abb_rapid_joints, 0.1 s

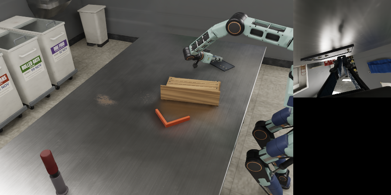R joints 5 75 -6 61 -51 85 -40, 511 -304 33, -48 -77 -42, 84 -53 0, 6. Torso joints 307. Base. Camera 192 1237 859, 41 -70 -59, -88 -46 -6
MoveAbsJ [5.2,75.2,-5.7,61.5,-50.9,84.6,-40.4], vmax, fine, tool0;
g_MoveTo 5.8;
Set_torso [307.1];
Set_base [0.0,0.0,0.0];

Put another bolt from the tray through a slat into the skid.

MoveAbsJ [5.1,66.6,-2.7,71.8,-48.1,79.6,-37.9], vmax, fine, tool0;
g_MoveTo 0.2;
Set_base [0.0,0.2,0.0];
